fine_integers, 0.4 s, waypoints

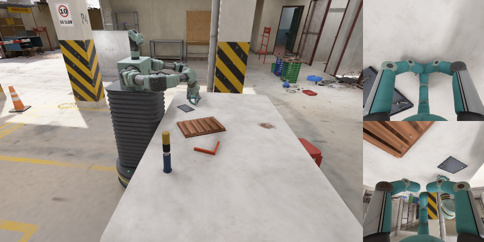R 503 -93 196, 17 54 -82, -69 66 29, 14, tips 0 -15 133, 12 7 133, -13 7 133. L 476 233 -2, 9 9 -99, 69 72 13, 0, tips 0 8 131, 7 -4 131, -7 -3 131. Base. Camera 585 -1430 702, -13 88 -47, 99 14 0
50269,-9263,19610,-9568,25137,6551,1403,0,-1545,13275,1245,721,13258,-1334,732,13294,47640,23274,-181,11504,28615,1906,8,0,803,13134,740,-358,13054,-715,-330,13057,0,0,0

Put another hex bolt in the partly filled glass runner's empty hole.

50305,-9256,19593,-9567,25138,6556,1416,0,-1546,13276,1217,743,13209,-1330,720,13300,47830,22673,2087,11389,28695,1604,0,0,696,13078,449,-259,12940,-427,-248,12926,4,-10,0
